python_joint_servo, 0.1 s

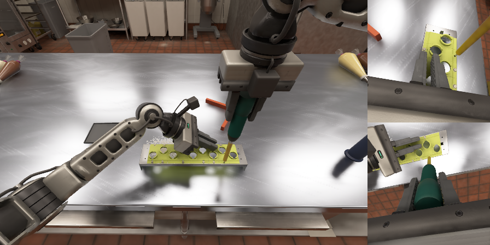R joints 104 38 -83 116 -76 98 -101, 368 -115 229, 5 0 -100, 0 -100 0, 34. L joints 37 17 -48 96 -105 64 -42, 420 -85 60, 0 -82 -57, -100 0 0, 9. Torso joints 334. Base. Head 0 45. Camera 121 0 450, 71 0 -71, 0 -100 0
right.servo_j([1.807, 0.668, -1.455, 2.025, -1.327, 1.710, -1.758])
right.gripper.move(0.034)
left.servo_j([0.646, 0.297, -0.839, 1.671, -1.835, 1.121, -0.739])
left.gripper.move(0.009)
torso.move(0.334)
base.move(0.000, 0.000, 0.000)
head.move(0.002, 0.784)

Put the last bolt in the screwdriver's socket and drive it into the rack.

right.servo_j([1.802, 0.670, -1.458, 2.024, -1.333, 1.707, -1.761])
right.gripper.move(0.025)
left.servo_j([0.645, 0.298, -0.842, 1.667, -1.839, 1.123, -0.740])
